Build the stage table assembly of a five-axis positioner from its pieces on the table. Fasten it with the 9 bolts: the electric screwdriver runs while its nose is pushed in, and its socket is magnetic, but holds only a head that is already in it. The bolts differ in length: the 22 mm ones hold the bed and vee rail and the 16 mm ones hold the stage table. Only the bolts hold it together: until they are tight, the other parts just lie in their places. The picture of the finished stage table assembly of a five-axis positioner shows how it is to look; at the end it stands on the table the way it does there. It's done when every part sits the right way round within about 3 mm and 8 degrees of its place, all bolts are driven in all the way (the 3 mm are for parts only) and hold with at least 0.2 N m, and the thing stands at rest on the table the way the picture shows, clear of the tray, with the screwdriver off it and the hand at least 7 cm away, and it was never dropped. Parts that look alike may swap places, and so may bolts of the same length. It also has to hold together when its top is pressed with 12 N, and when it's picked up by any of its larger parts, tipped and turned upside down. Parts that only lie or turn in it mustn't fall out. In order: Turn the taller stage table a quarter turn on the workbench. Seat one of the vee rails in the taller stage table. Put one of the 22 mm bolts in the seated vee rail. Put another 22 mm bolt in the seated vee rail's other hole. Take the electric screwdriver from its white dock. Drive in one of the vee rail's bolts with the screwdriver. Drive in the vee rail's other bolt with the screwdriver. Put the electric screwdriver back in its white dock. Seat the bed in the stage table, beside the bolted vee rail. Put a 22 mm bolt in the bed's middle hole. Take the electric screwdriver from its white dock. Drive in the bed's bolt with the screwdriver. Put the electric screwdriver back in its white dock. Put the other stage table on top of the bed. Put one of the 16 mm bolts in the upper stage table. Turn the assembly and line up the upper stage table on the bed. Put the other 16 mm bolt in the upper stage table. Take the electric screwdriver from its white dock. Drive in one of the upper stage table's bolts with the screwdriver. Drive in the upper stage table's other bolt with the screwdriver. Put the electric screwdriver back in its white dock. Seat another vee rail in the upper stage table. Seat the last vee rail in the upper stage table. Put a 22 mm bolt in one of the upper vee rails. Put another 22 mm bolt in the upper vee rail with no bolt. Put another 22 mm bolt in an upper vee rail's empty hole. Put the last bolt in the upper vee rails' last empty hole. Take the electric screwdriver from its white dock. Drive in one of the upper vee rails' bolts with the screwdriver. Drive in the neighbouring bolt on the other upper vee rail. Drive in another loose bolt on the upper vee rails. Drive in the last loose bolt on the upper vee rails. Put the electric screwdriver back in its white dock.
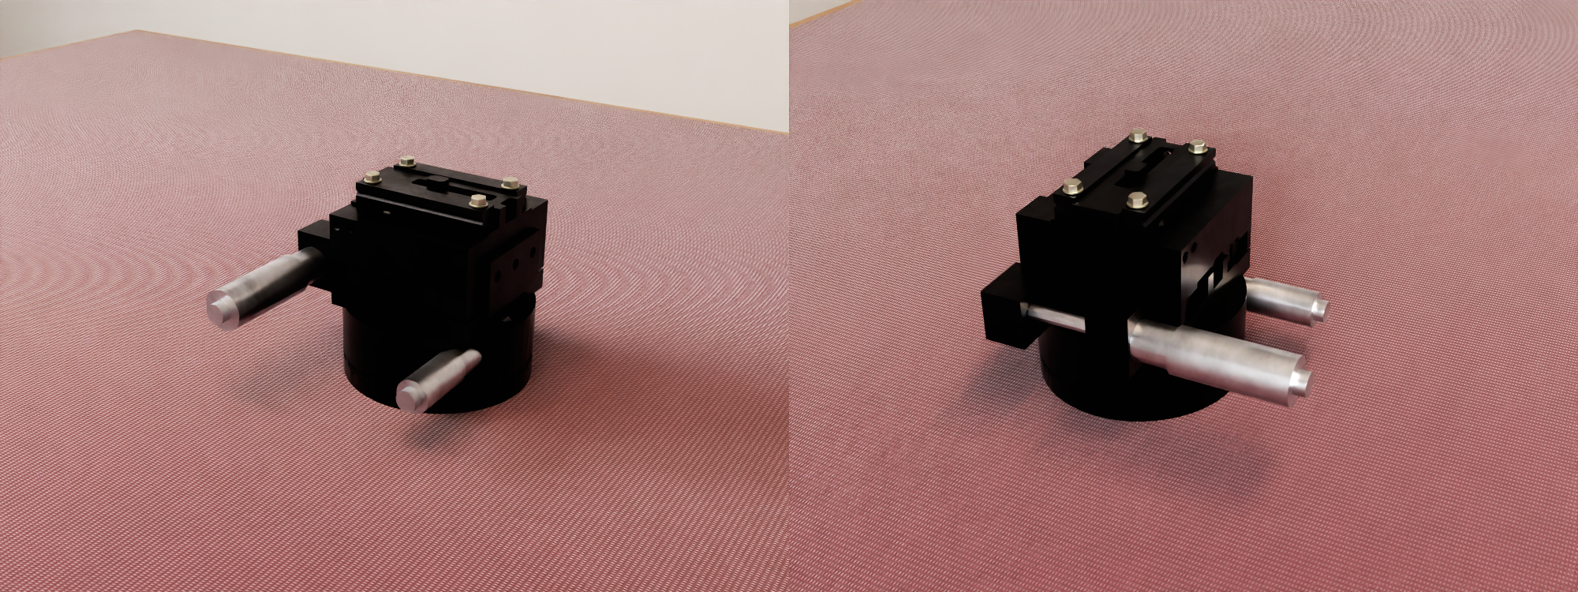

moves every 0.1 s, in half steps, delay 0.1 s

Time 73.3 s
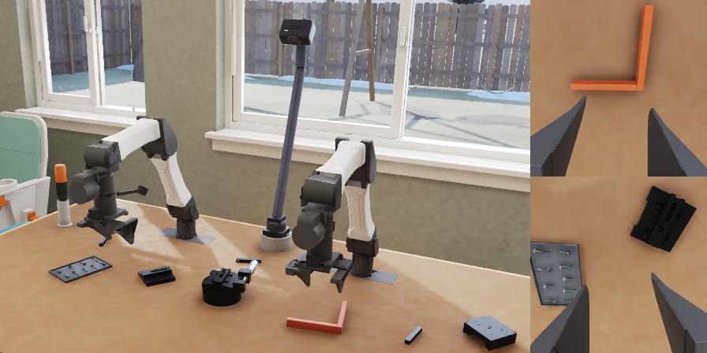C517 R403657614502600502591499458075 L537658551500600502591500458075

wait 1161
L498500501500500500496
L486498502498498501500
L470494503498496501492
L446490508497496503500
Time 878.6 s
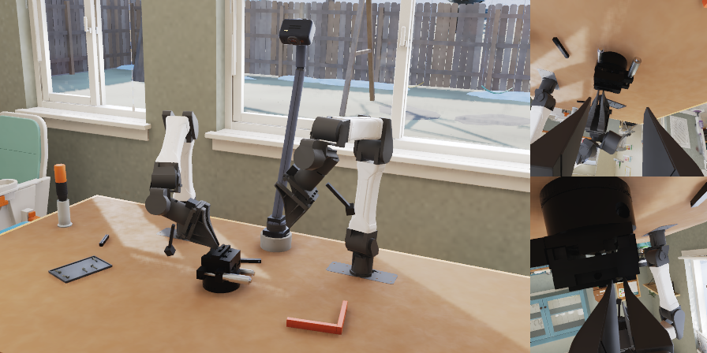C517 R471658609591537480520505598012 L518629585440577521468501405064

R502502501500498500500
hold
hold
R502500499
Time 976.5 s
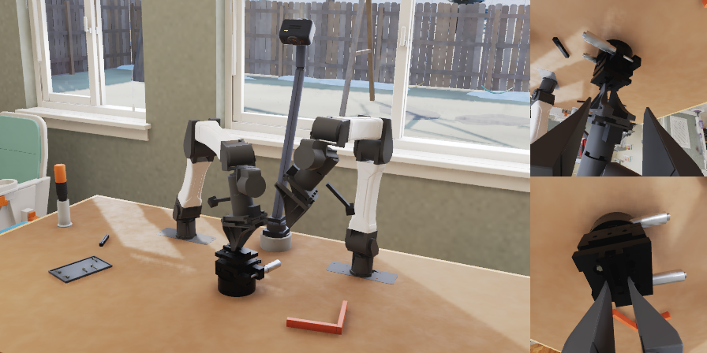C517 R484655599513598484563504578022 L518629585440577521468501405064

R502490493497500497500
hold
R500488494
hold
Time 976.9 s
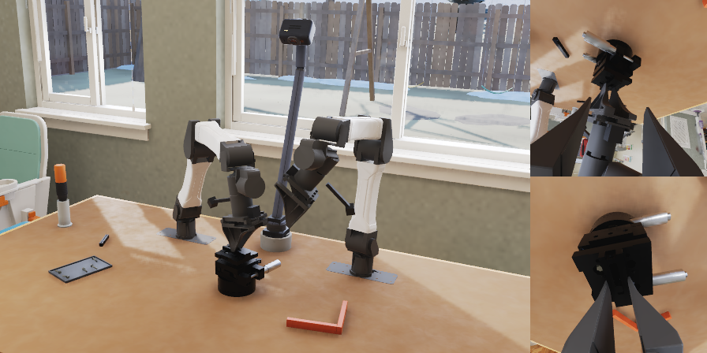C517 R484655598514598485563503578022 L518629585440577521468501405064

hold
hold
hold
hold
hold
hold
hold
hold
hold
hold
hold
hold
hold
hold
hold
hold
hold
hold
hold
hold
hold
hold
hold
hold
hold
hold
hold
hold
hold
hold
hold
hold
hold
hold
hold
hold
hold
hold
hold
hold
hold
hold
hold
hold
hold
hold
hold
hold
hold
hold
hold
hold
hold
hold
hold
hold
hold
hold
hold
hold
hold
hold
hold
hold
hold
hold
hold
hold
hold
hold
hold
hold
hold
hold
hold
hold
hold
hold
hold
hold
hold
hold
hold
hold
hold
hold
hold
hold
hold
hold
hold
hold
hold
hold
hold
hold
hold
hold
hold
hold
hold
hold
hold
hold
hold
hold
hold
hold
hold
hold
hold
hold
hold
hold
hold
hold
R503488495
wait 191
R503490495
R503494497497500497500
R503498497496500495500
R503500497
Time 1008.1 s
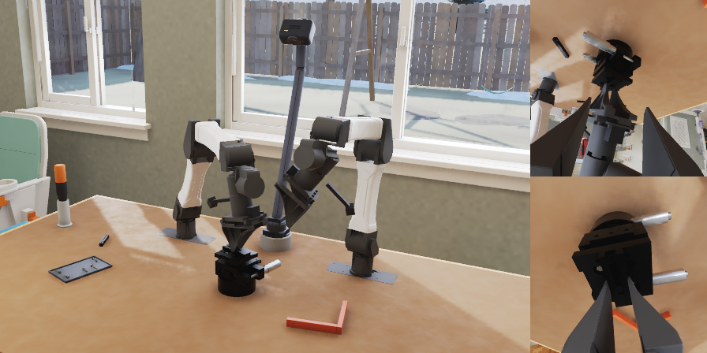C517 R484655598514598485563503578022 L518629585440577521468501405064

hold
hold
R503484495
hold
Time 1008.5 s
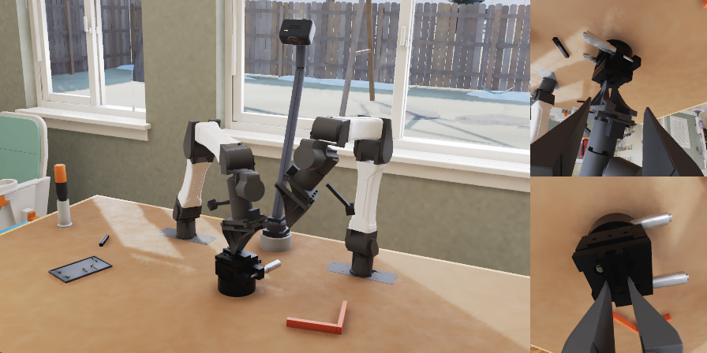C517 R484657598514598485563502578022 L518629585440577521468501405064

hold
hold
hold
hold
hold
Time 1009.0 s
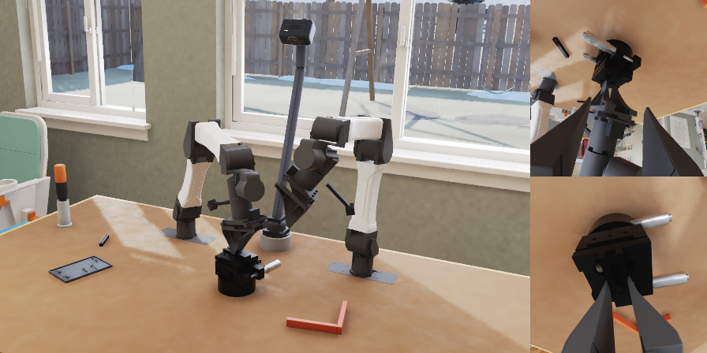C517 R484657598514598485563502578022 L518629585440577521468501405064

hold
hold
hold
hold
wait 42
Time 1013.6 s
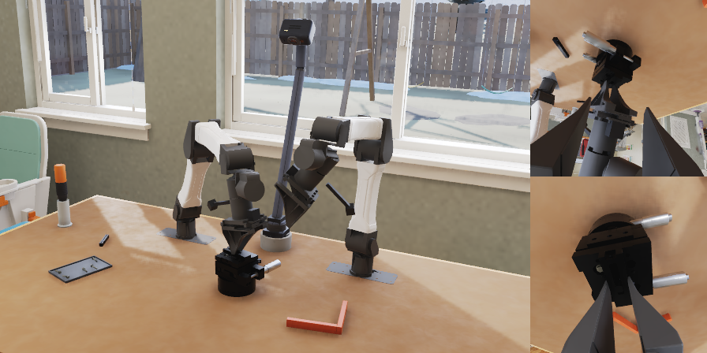C517 R484657598514598485563502578022 L518629585440577521468501405064

hold
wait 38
R503486495
R503488495
R503490495495498497500
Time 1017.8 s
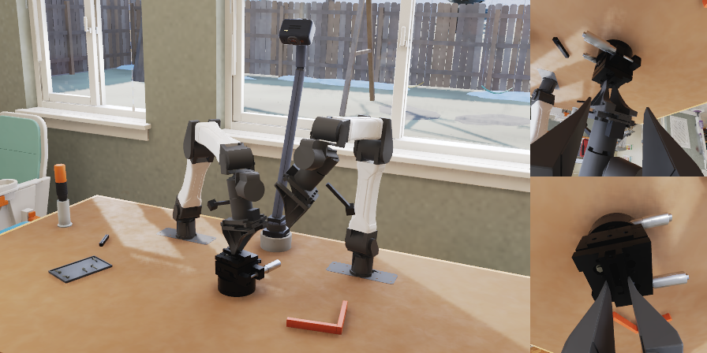C517 R484657598515598485563502578022 L518629585440577521468501405064

R508492500
R508492498
R508492498497498497500
R506490498
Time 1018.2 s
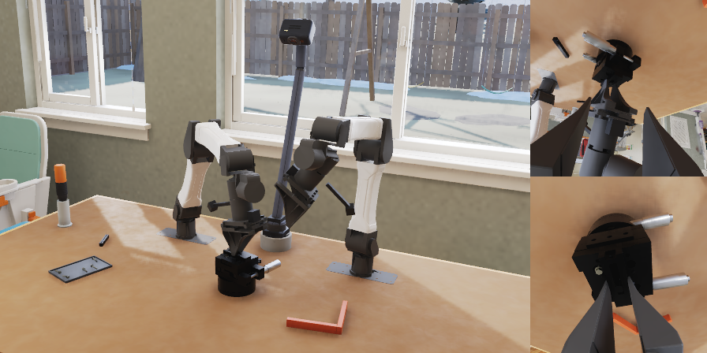C517 R484658599514598485562502578022 L518629585440577521468501405064

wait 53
R506496500
R505502503499498498515
R503504503501498498512
hold
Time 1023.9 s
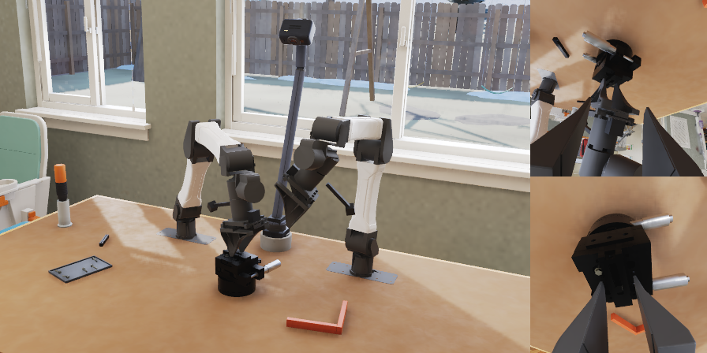C517 R484658599515598486562502578037 L518629585440577521468501405064

hold
R504498501
R501486498498500501500
R499474496
R496464495498502501500
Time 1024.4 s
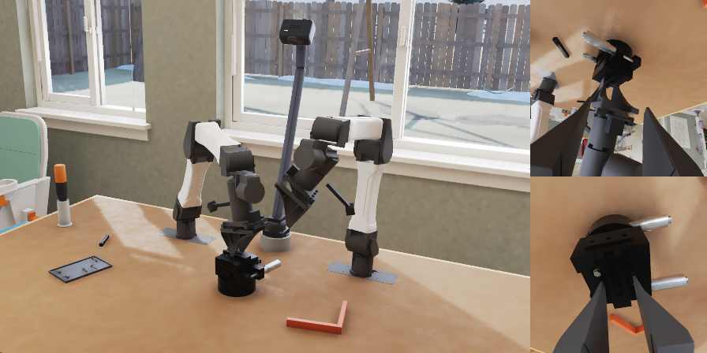C517 R485658599515598486562502579034 L518629585440577521468501405064

R499466498
R500478500
hold
hold
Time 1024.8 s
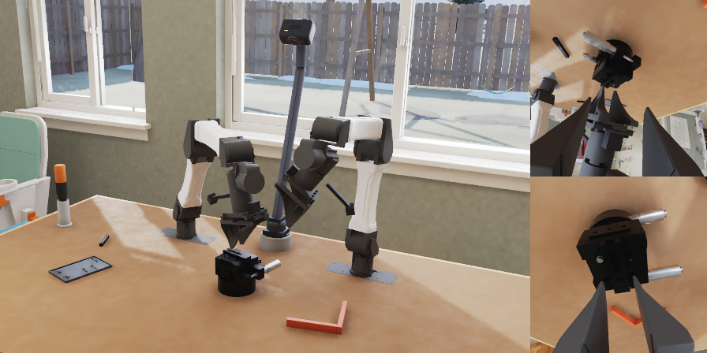C517 R484652599515598485562503578034 L518629585440577521468501405064

hold
hold
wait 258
R498502499502502501491
R484500495504512499500
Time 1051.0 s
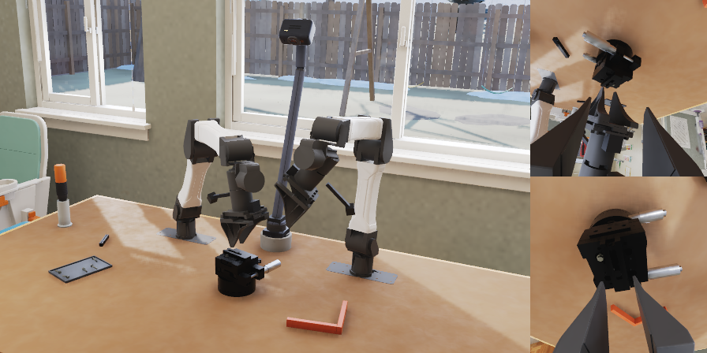C517 R484652599515598485562503578030 L518629585440577521468501405064

R468498491506522498489
R450494486507534496500
R441488485507542496500
R439488485507546496500
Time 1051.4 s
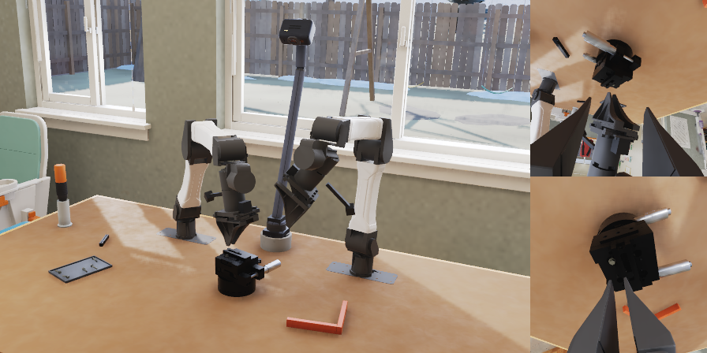C517 R478651597514598486572499569014 L518629585440577521468501405064

R440490487509546495500
R440496489509546495500
R440500489509546495503
R441504491509546495500
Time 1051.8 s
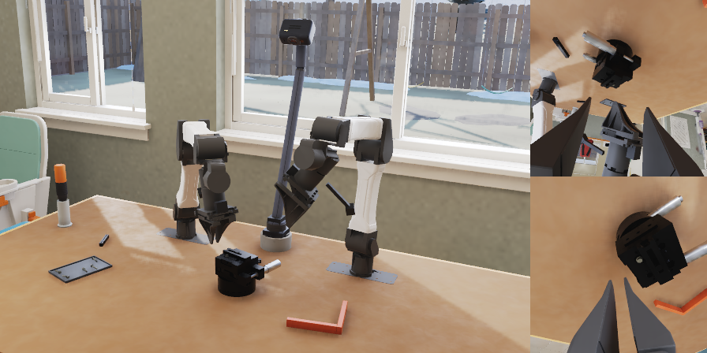C517 R468649595513598486588495547017 L518629585440577521468501405064

R441508493508546493496
R440512495508546493500
R441516497508546493500
R439514500509546495500
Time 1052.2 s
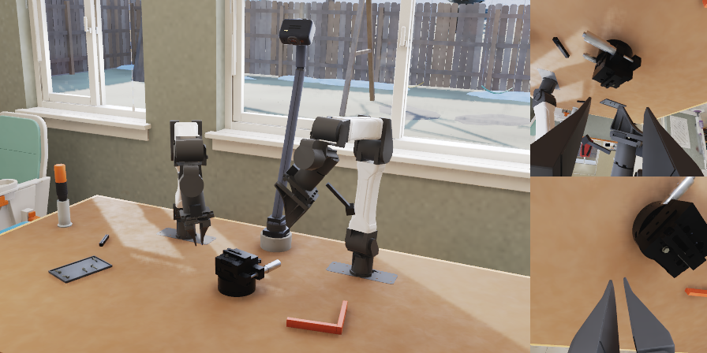C517 R458650594513598487597490521013 L518629585440577521468501405064

R439510500508546493500
R441506499506546494500
R441508499506546494500
R442508503506546494500
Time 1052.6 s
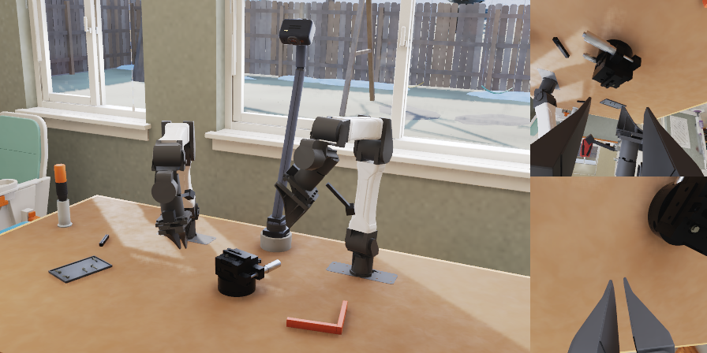C517 R447653593513599489599487494013 L518629585440577521468501405064

R443506505506546494500
R443506505506546494500
R443506505506546494500
R443506505506546494500
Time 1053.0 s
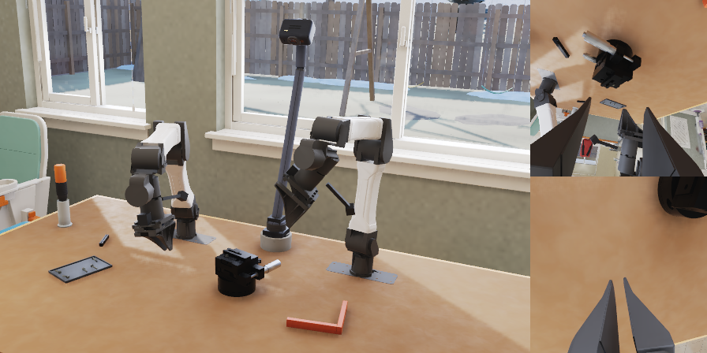C517 R437654594513599490593484467013 L518629585440577521468501405064

R442506507506546494500
R442508507504546493500
R442508509506546492500
R443508511506548494500
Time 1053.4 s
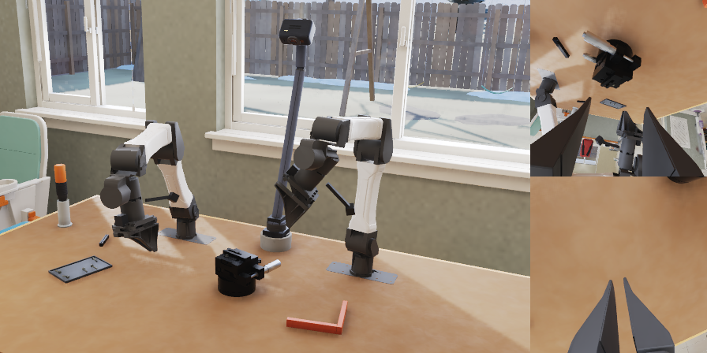C517 R428656595514599490580483442013 L518629585440577521468501405064

R445506513506546494500
R446508514506546492500
R442508516506546492500
R441508518506546492500
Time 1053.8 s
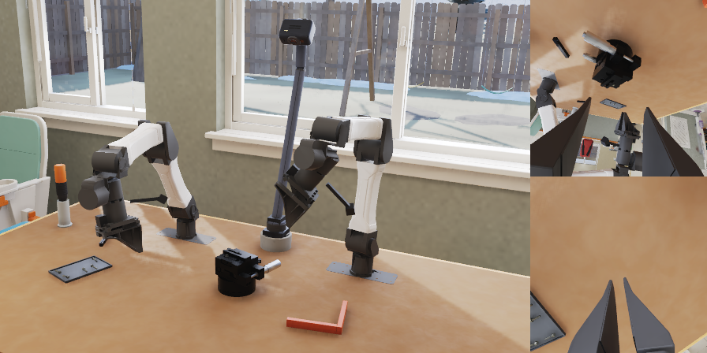C517 R418657597515598490560483422013 L518629585440577521468501405064

R443508519505546494500
R446508521505546494500
R448508522504546493500
R448506522506546492500
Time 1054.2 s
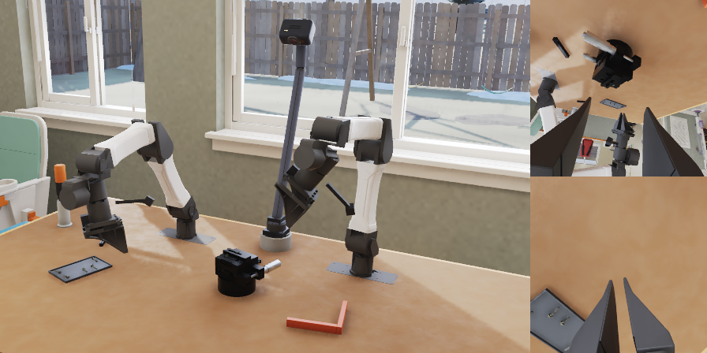C517 R408659601516598490536485408013 L518629585440577521468501405064

R446504523506546492500
R446502521504546493500
R447506525504546493500
R447508526506546492500
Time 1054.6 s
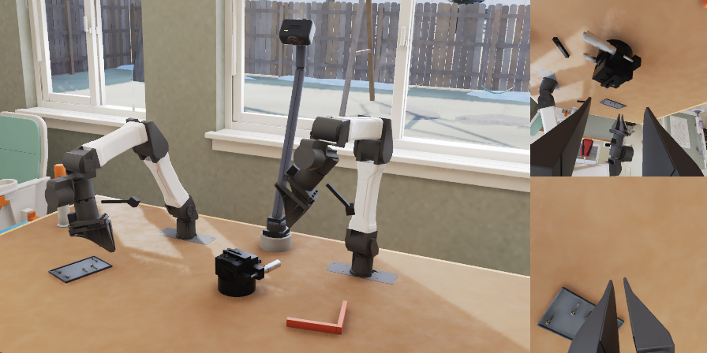C517 R399660604517598488510487401013 L518629585440577521468501405064

R448508528506546492500
R448508528504546493500
R449512530504546493500
R450516534505548490500
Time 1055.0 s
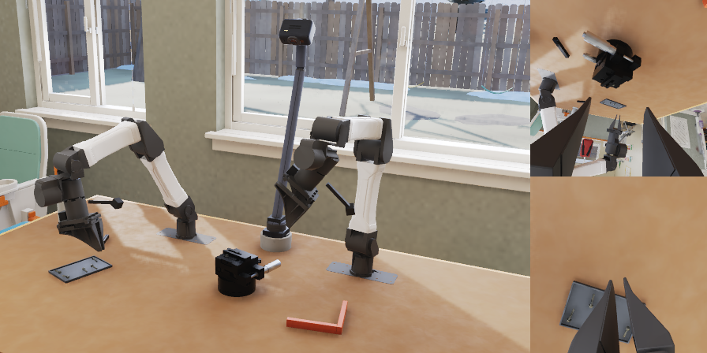C517 R390662609518597487483490402013 L518629585440577521468501405064

R448518535505546490500
R448522537503546491500
R449528539504546493500
R452536542505546490500
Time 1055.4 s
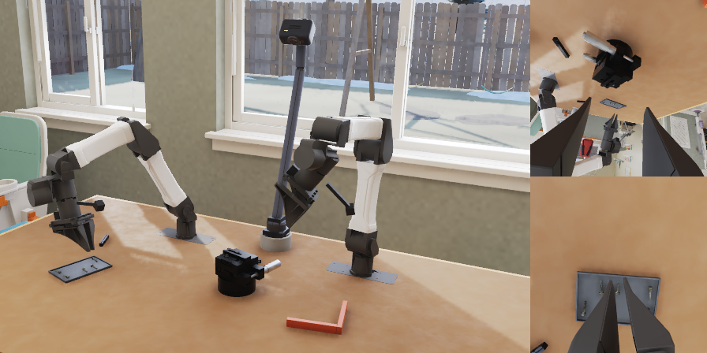C517 R381665615520597485456495410013 L518629585440577521468501405064

R456538541505544490500
R468540531502532493500
R483546520501520496500
R493544511
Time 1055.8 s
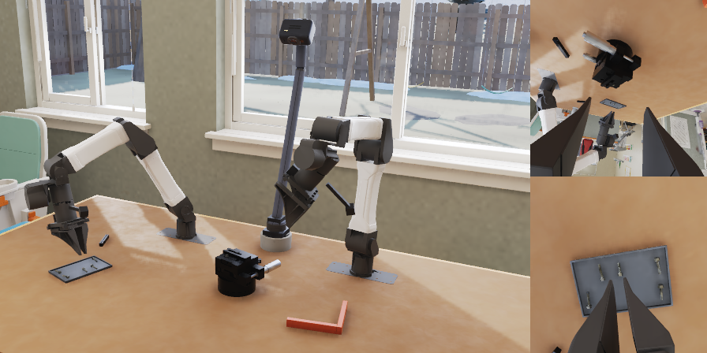C517 R374672621520596482437499422013 L518629585440577521468501405064

R497538505501504498500
R499526502
hold
hold
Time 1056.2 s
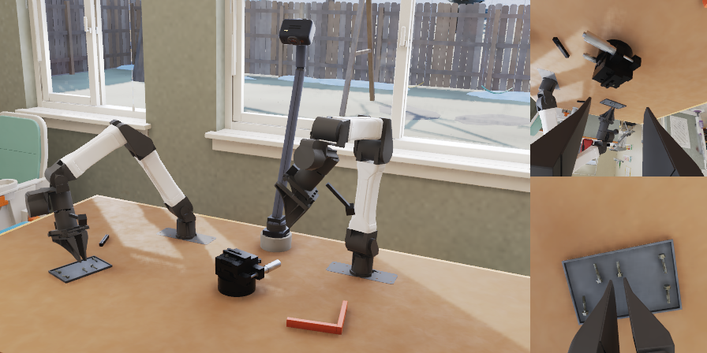C517 R374677622520596482435499424013 L518629585440577521468501405064

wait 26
R500508500
R501514498
R501520498
R503524497
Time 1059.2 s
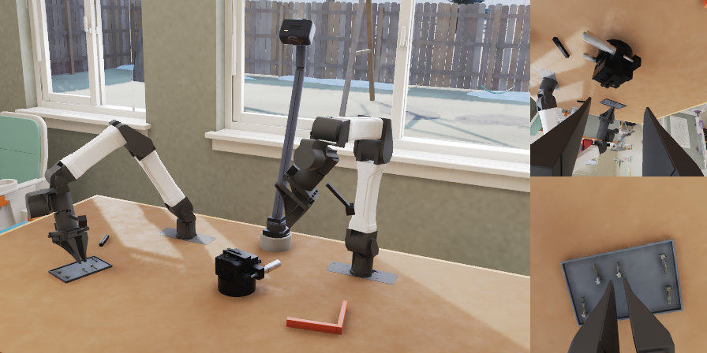C517 R374678622520596482435499424013 L518629585440577521468501405064

R505526496500500500500
R505526496
R505522496
R503516497
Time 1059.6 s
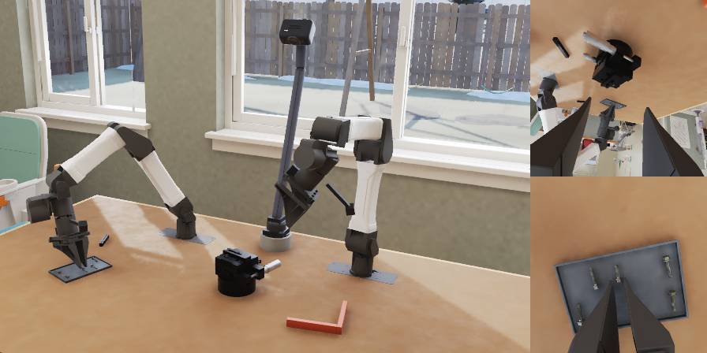C517 R374682621520596482435499424013 L518629585440577521468501405064

hold
hold
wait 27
R504506499501500498494
hold
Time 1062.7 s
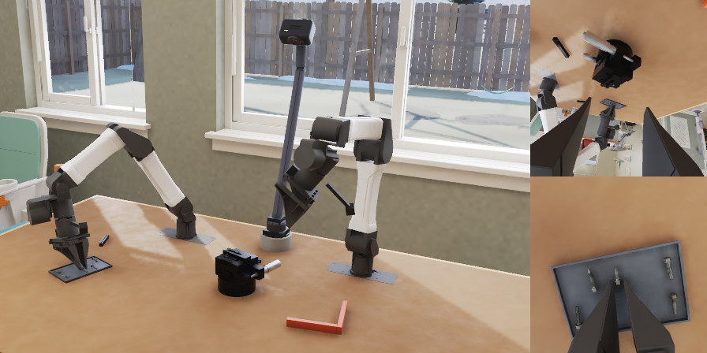C517 R374683621520596482435499424013 L518629585440577521468501405064

hold
hold
R502506499500500500497
R499494498
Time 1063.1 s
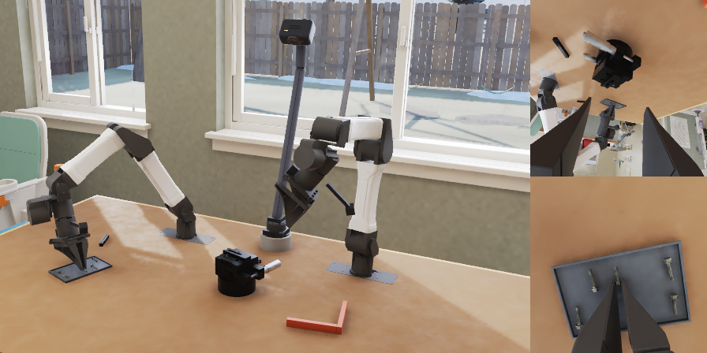C517 R374683621520596482435499424008 L518629585440577521468501405064

R501480498
R501466496
R498458494
R496458495
